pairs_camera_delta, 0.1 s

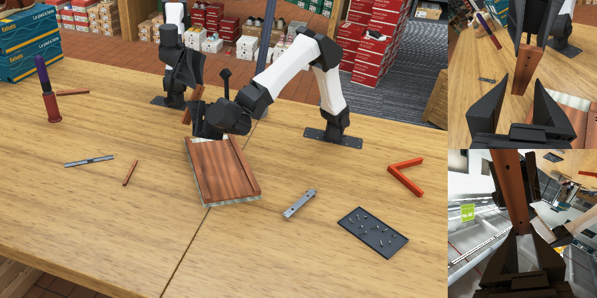R -78 -180 1101, 65 46 -61, 64 10 76, 28. L -81 -130 1098, -73 -12 67, 66 11 74, 49. Camera 725, 3 -81 -59

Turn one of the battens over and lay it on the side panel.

R: position x=+0 y=+0 z=+0 grip=-10 | L: rotation rx=+0.0 ry=+0.0 rz=-0.1 grip=-2
